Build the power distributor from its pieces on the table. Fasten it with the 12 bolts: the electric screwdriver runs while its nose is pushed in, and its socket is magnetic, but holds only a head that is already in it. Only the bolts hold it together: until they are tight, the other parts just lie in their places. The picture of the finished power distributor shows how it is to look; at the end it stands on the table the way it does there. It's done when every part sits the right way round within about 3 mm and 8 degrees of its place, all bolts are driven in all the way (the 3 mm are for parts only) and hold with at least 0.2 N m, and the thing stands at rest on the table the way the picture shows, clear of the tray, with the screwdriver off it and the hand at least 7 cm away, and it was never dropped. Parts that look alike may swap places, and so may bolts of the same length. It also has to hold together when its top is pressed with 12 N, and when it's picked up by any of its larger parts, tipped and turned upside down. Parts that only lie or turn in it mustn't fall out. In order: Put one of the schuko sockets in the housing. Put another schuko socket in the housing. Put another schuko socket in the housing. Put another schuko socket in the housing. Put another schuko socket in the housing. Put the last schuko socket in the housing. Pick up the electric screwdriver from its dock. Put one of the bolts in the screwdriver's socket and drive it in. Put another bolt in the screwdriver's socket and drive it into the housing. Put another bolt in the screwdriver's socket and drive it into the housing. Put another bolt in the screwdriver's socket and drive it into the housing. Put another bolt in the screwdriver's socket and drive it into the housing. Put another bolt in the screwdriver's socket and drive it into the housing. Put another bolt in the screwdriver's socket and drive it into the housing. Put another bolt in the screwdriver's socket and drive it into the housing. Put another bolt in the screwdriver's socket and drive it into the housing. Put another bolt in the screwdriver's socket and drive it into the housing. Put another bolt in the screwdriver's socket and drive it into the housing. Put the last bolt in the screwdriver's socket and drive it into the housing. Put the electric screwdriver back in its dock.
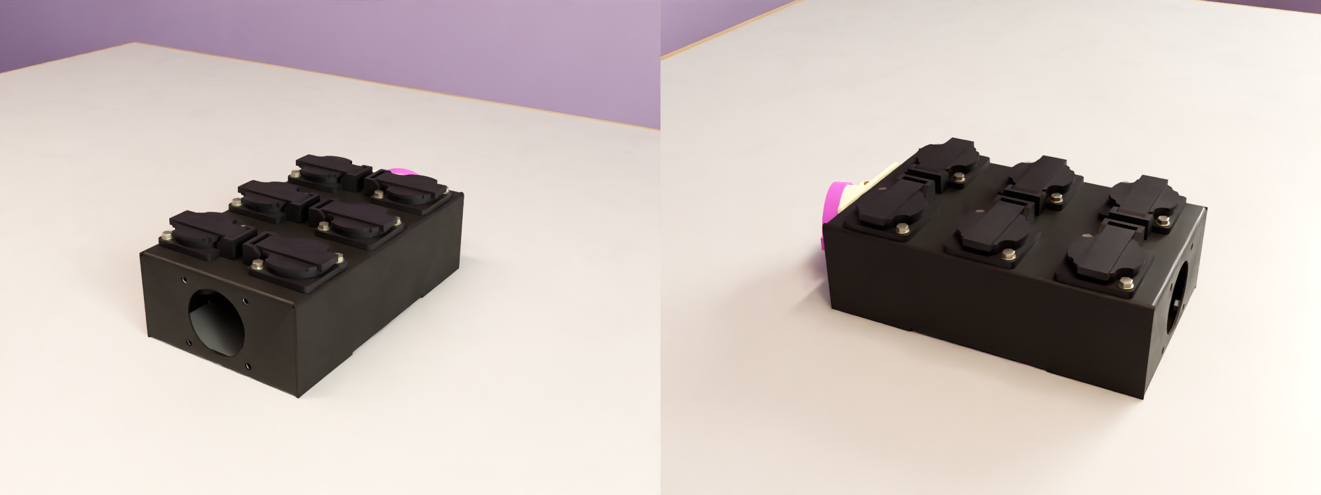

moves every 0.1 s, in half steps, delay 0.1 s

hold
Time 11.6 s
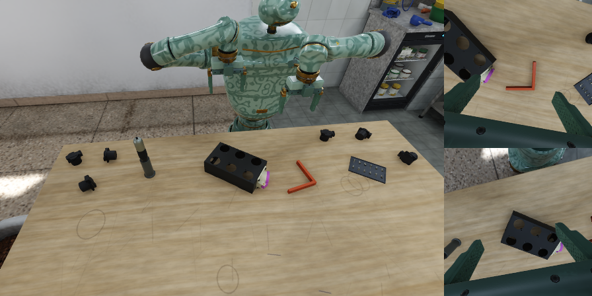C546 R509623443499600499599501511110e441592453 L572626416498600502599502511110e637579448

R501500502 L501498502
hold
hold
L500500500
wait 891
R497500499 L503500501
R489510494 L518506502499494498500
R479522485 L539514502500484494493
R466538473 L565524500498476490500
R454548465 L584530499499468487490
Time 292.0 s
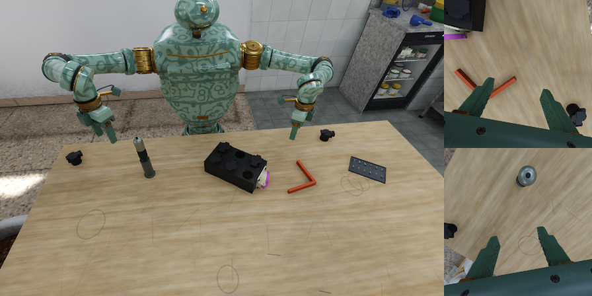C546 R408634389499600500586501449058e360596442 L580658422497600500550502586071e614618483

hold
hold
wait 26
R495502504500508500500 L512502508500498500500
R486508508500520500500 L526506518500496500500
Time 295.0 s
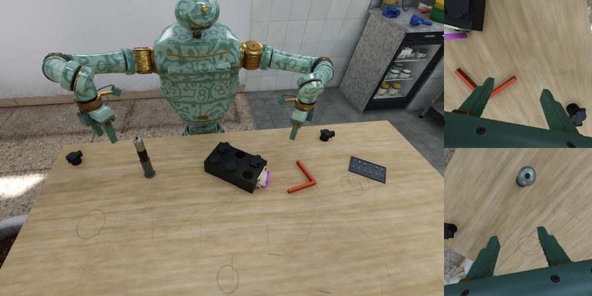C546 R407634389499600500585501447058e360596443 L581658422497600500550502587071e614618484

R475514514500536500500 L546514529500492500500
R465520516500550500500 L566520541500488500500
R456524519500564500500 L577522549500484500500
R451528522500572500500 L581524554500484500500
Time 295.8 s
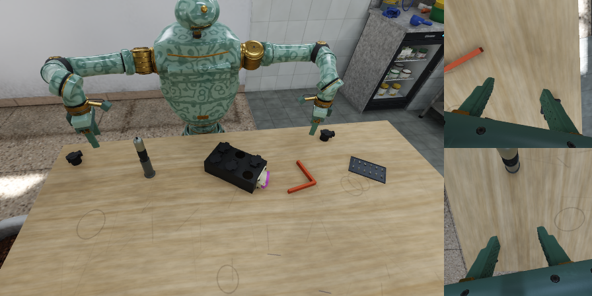C546 R390644396499600500515501401065e349606457 L609667440497600499533502594071e616609514

R447530523500578500500 L585524552499484498500
R448532525500578500500 L583526553502484499500
R448532525501578502500 L574528546500486500500e494496528
R448532525501578502500 L562532538500490500500
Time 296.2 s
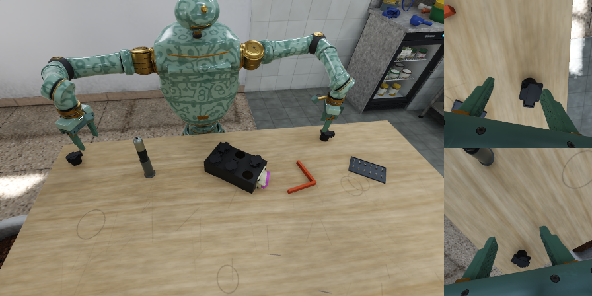C546 R378651401500600501459501409065e344610467 L627672451497600499522501598071e615606522

R447532523500578500500 L543536526499492498500
R447532523500578500500 L524542516501494497494
R447532523500578500500 L509540507
R448532525500576500500 L503536503
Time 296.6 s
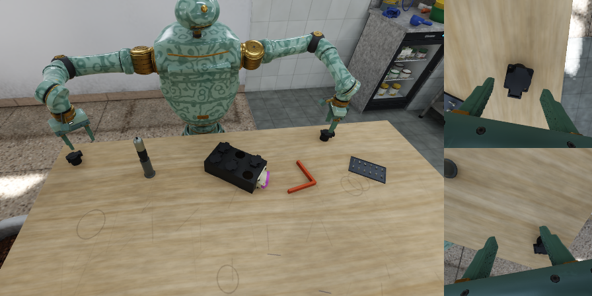C546 R366658406500600501416501446065e342612476 L635681456497600499516501599065e615606522

R448530525500576500500 L501522502
R449530524500576500500
R451528524501572502500 L500500500
R453526523501566502500e497512529
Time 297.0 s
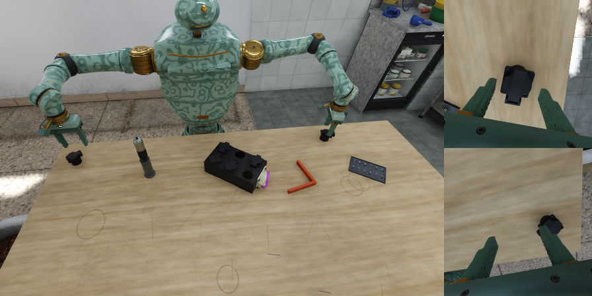C546 R355665411501600501400501500065e341613484 L635685457498600499516501599065e615607522

R456524519500562500500
R456524519498562501500
R457524521500562500500
R457524521500562500500
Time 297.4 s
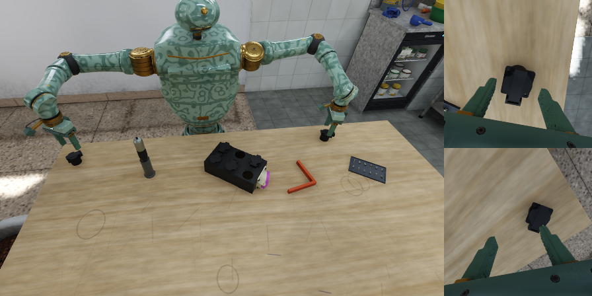C546 R345671416501600500411501545065e340615489 L635685456498600499516501599065e615607522

R462528517501556502500
R467532515501548502500e501512513
R477536511500534500500 Le500496500
R488542507500520500500e500508504
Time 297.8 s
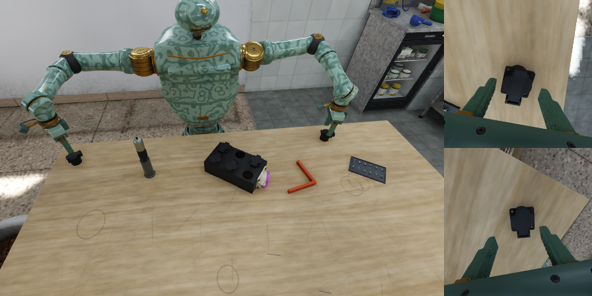C546 R337677420501600500435500576065e340616492 L635685457498600499516501599065e615608522

R495540504498508501500
R499538503 L498502501
R500522500
R500508500500500500500
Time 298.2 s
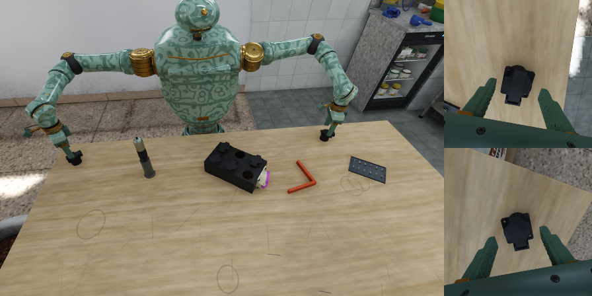C546 R336686421501600500439501580065e340617492 L635685456498600499516501599065e615608522

hold
hold
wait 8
L500502500
L502510499
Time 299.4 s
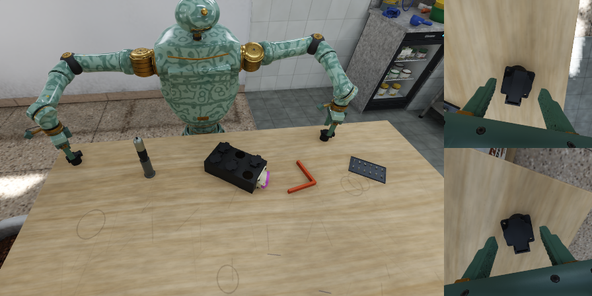C546 R336686421501600500440501580065e340617491 L635685457498600499516501599065e615608522

L503518501498502501500
L503524501
L503524501
L500518500
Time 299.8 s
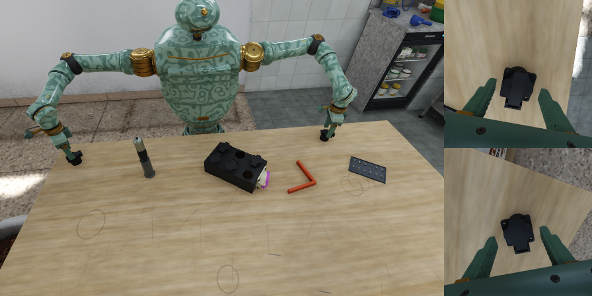C546 R336686421501600500440501580065e340617491 L636689456497600499517502598065e615609520

L500512500
hold
hold
hold
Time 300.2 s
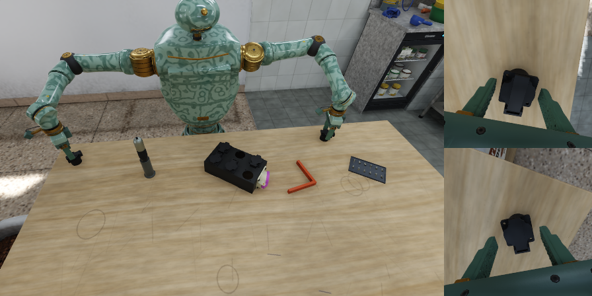C546 R336686421501600500440501580065e340617491 L636691456497600499517502598065e615609520

L501500502500500500460
L501500502500500500460
L501500502500500500460
L500500500500500500490
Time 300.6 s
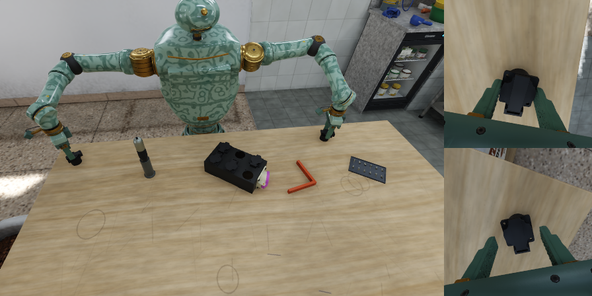C546 R336686421501600500440501580065e340617491 L636691456497600499517502598049e615609520

L500500500500500500490
L500500500500500500490
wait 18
L500496500
L501478502
L498458501
L491438499500504500500
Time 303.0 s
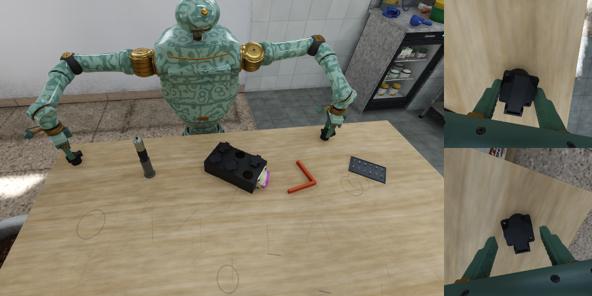C546 R336686421501600500440501580065e340617491 L636685456497600498517502598049e615608521

L476430492500512500500
L448444484499526498500
L425464474500538496500e502504499
L413478465500544496500
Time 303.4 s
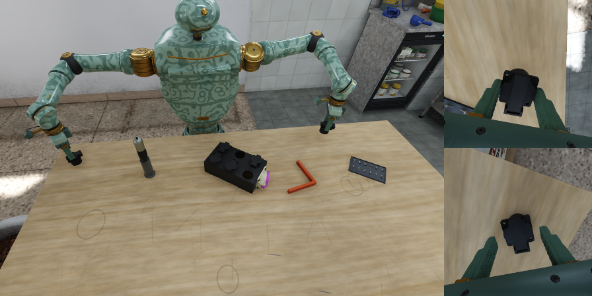C546 R336686421501600500440501580065e340616491 L624675452500600498538502593049e614606523

L411484460499546496500
L409488454499548498500
L412486446499548496500
L415486443500548496500
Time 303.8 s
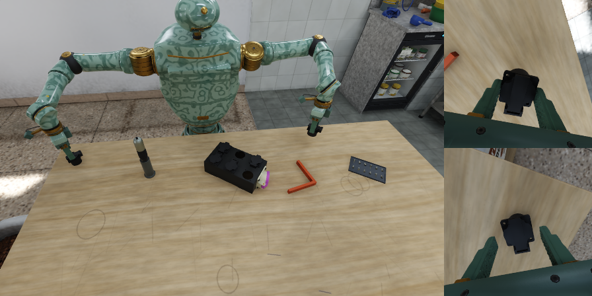C546 R336686421501600500440501580065e340616491 L605672441502600497568501574049e616610515

L417486442500548496500
L417486442500546496500
L415486443500544496500
L414486446500542496500
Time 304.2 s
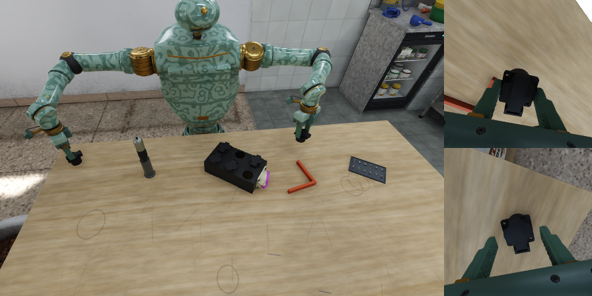C546 R336686421501600500440501580065e340616491 L589669430504600497586498550049e617618497

L414488450500542494500
L411488455500542494500
L407488459502542495500
L404488469502540495500
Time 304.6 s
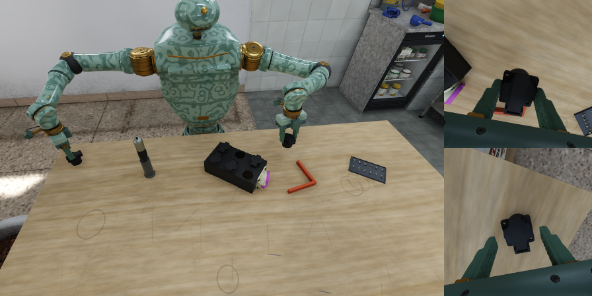C546 R336686421501600500440501580065e340616491 L570667420508600496597493521049e612624477

L402488476502540495500
L402486481502542495500
L403486482502542495500
L403486489503544492500
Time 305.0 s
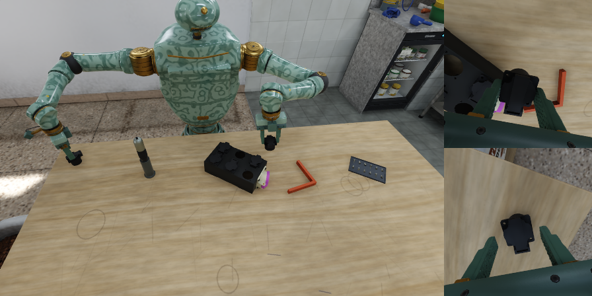C546 R336686421501600500440501580065e340616491 L549664415511599495599488491049e602624458

L403486493503546492500
L407488498504544494500e433492428
L415492501504540494500
L436506502502532495500
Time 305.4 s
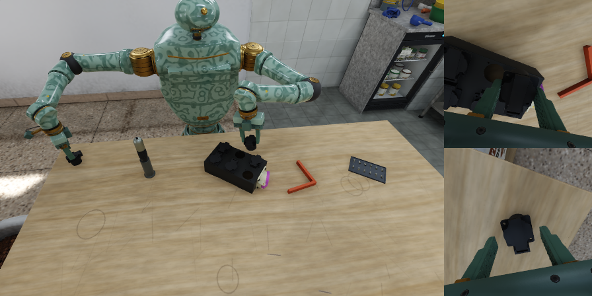C546 R336686421501600500440501580065e340617491 L529662414515599494590484460049e588622442

R501498502 L458518502501522497500
L478532504502512499500e484518491
L490536502
L497532499
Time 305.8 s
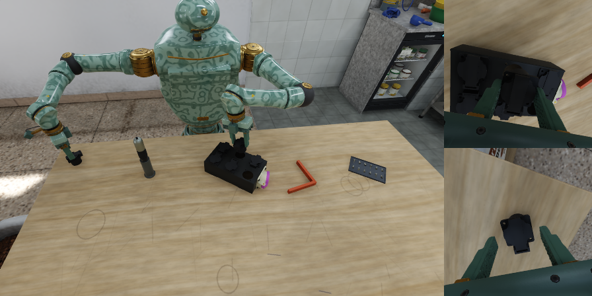C546 R336686421501600500440501580065e340617491 L523668414516598493585483450049e583625439

L500526500
L501514502
L501504502
hold
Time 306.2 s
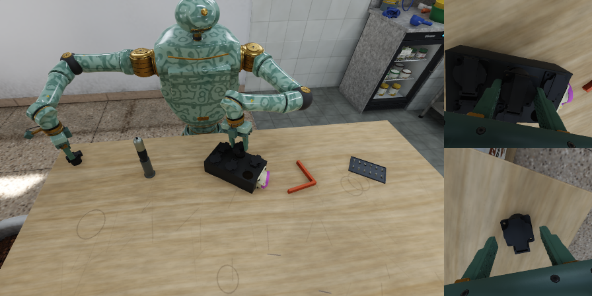C546 R336686421501600500440501580065e340617491 L523672414516598493585483450049e583628440

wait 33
L500500500
L500504500500502500500
L500506500
L500506500
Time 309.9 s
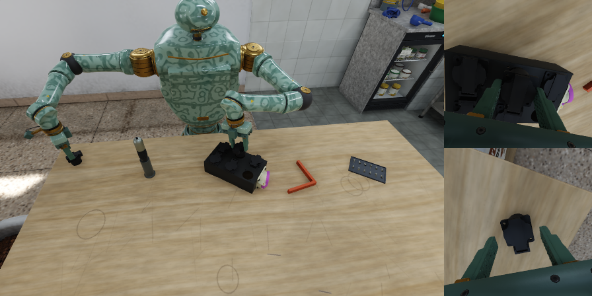C546 R336686421501600500440501580065e340617491 L523673414516598493584483449049e583629440

hold
L498502501
hold
L501502502
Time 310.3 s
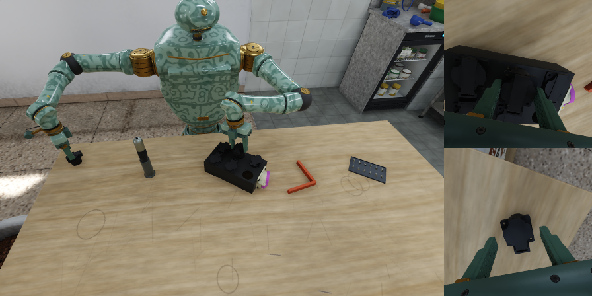C546 R336686421501600500440501580065e340617491 L523673414516598493584483449049e582630440

L501502502
L500504500
L500504500
L501504502
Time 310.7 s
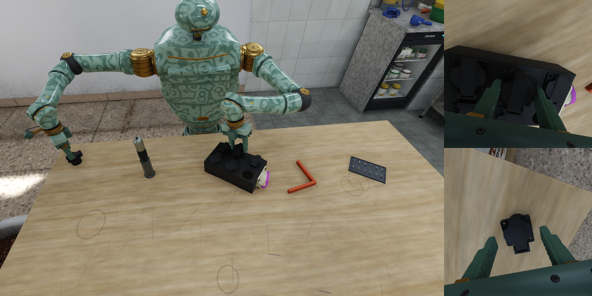C546 R336686421501600500440501580065e340617491 L523674414516598493584483449049e582630440

L501504502
hold
hold
L501502502501500502500
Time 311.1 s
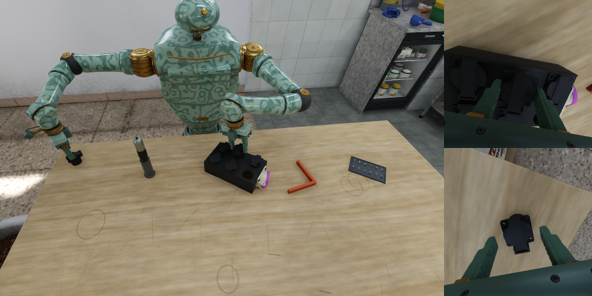C546 R336686421501600500440501580065e340617491 L522675414516599493584483449049e582631440

L501502502501500504500
L501504502504500505500
L502504499506500509500
L502504499506500510500
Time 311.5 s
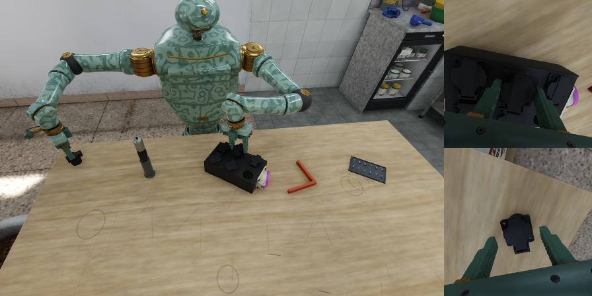C546 R336686421501600500440501580065e340617491 L523675414512599495585487449049e584632441

L502502499506500510500
L503500501506500510500
L503500501507500512500
L504502499506500510500
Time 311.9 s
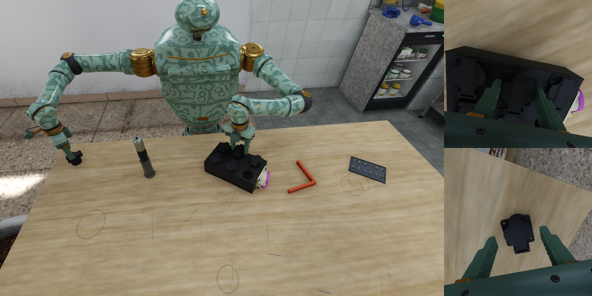C546 R336686421501600500440501580065e340617491 L523676413504600500586497448049e586635444

L504502499506500509500
hold
hold
hold
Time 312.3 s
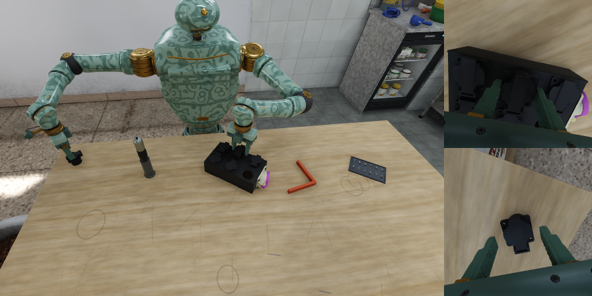C546 R336686421501600500440501580065e340617491 L524676413500600503586502448049e587637445

hold
Le520350486
hold
L502500499
L502506499
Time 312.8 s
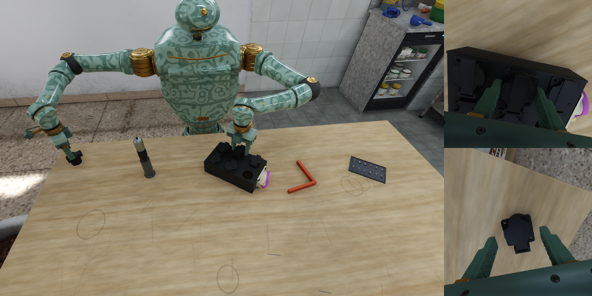C546 R336686421501600500440501580065e340617491 L523677413500600503586501448049e589618444

L502510499
L502510499
L502508499
L503508501
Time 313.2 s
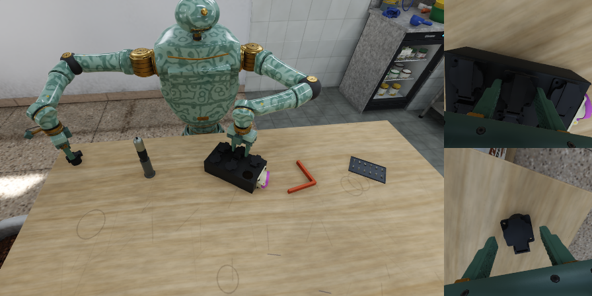C546 R336686421501600500440501580065e340617491 L524679413500600503586502448049e589620444

L502506499
L502506499
L502508499
L502508499
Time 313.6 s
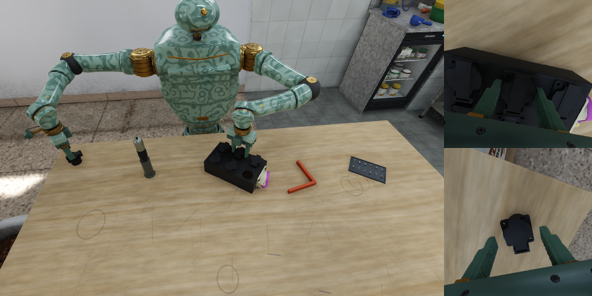C546 R336686421501600500440501580065e340617491 L524680413500600503586502448049e589621444

L502506499
L502506499
L502508499
L502508499
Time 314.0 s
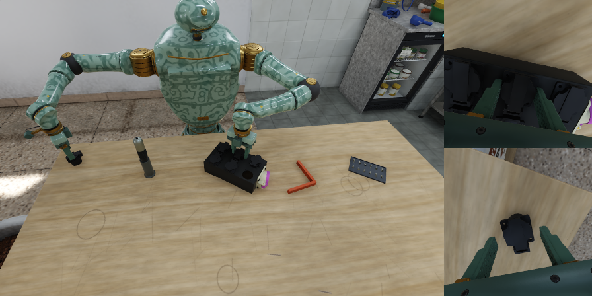C546 R336686421501600500440501580065e340617491 L524682413500600503586502448049e589622444

L502508499
L502510499
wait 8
Le498470494
hold
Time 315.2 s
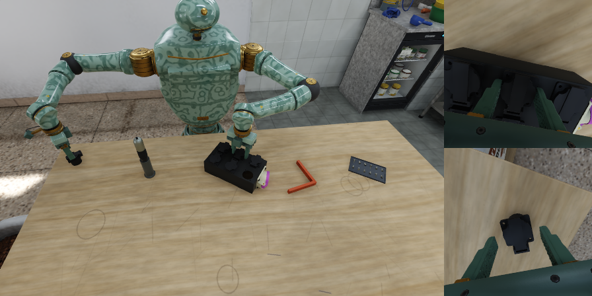C546 R336686421501600500440501580065e340617491 L524682413500600503586502448049e589619443

L503510501500500500514
L503506501499500498509
L503504501
L501504502500500500500
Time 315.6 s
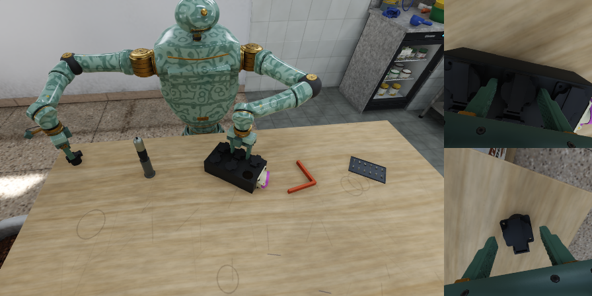C546 R336686421501600500440501580065e340617491 L524682413500600503586501448063e589617443

hold
hold
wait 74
L502498499
L502480499
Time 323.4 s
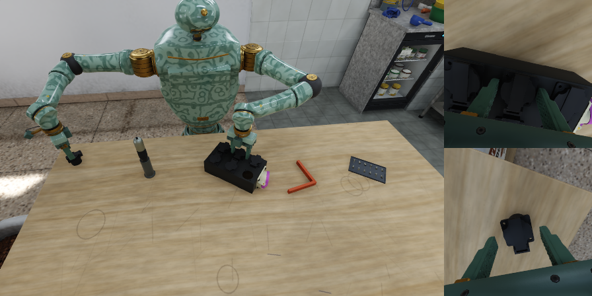C546 R336686421501600500440501580065e340617491 L524682413500600503586502448058e589617443

L503458501
L506436504
L522430506
L554442511
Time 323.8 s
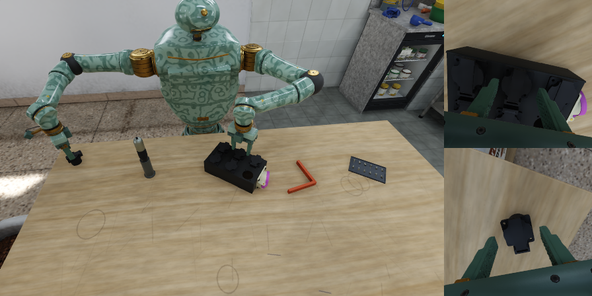C546 R336686421501600500440501580065e340617492 L525672413500600502586501448058e591610445

L583460514
L595474516
L598482515
R500500500 L601482516
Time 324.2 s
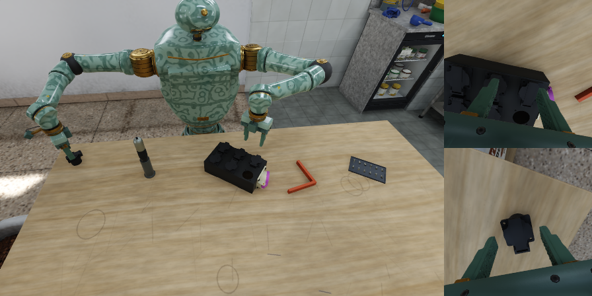C546 R337686421501600500440501580065e340617492 L542664416499600502586502448058e603608460

L602482518
L602482518
L600484519
L593484517
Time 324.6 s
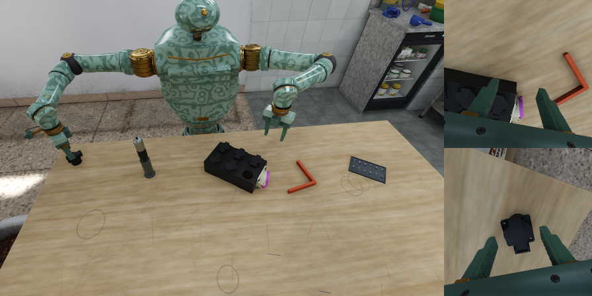C546 R337686421501600500440501580065e340617491 L563660420499600502586502448058e612609477

L581486515
L560490511
L539494506
L519498503
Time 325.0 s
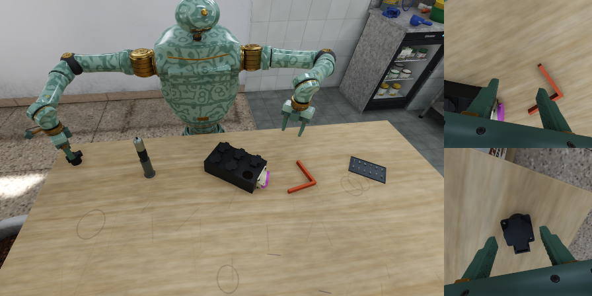C546 R337686421501600500440501580065e340617491 L579657423499600503586502448058e615610486

hold
L500500500
hold
hold
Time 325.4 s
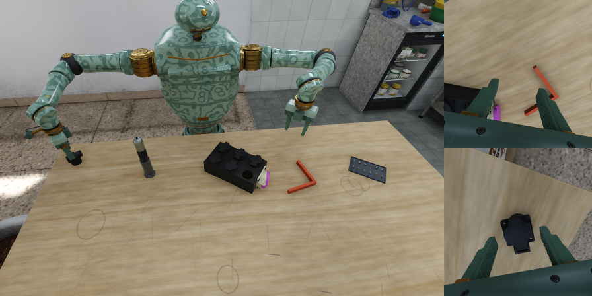C546 R337686421501600500440501580065e340617491 L580657423500600503586502448058e615611486

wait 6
R501502502
R501510502
R503520503
R503524501
